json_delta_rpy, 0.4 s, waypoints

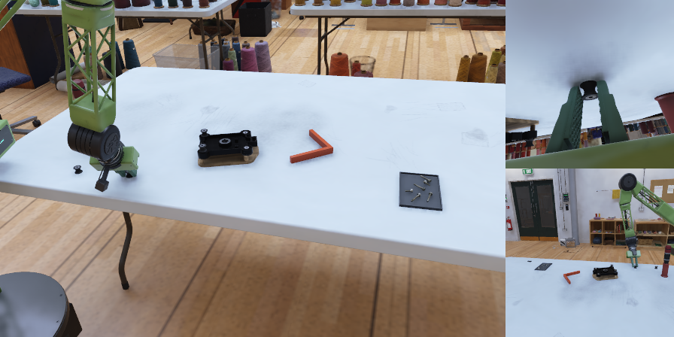R 560 75 6, 3 61 -79, -100 6 0, 21. Base. Camera 946 -993 653, -3 85 -52, 100 0 -7

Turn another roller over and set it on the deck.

{"arm": {"position": {"x": 1.0, "y": -0.8, "z": 14.5}, "grip": 0.12}, "base": {"forward": -0.1, "left": 0.2, "turn_left": 0.0}}
